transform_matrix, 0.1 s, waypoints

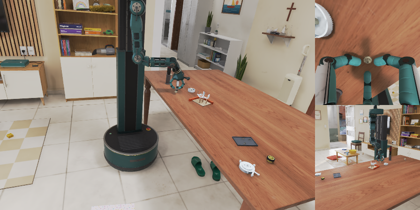R 169 332 23, 0 -1 -100, 14 -99 1, 34, tips 0 -26 136, 22 13 137, -22 13 137. Base. Camera 1578 -362 627, -84 32 -44, 32 94 8
matrix: 0.990 0.144 -0.003 0.169 0.144 -0.990 -0.007 0.332 -0.004 0.006 -1.000 0.023; gripper: 0.034; thumb: 0.000 -0.026 0.136; index: 0.022 0.013 0.137; middle: -0.022 0.013 0.137
base: 0.000 0.000 0.000

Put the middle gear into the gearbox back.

matrix: 1.000 0.008 0.000 0.169 0.008 -1.000 0.002 0.332 0.000 -0.002 -1.000 0.008
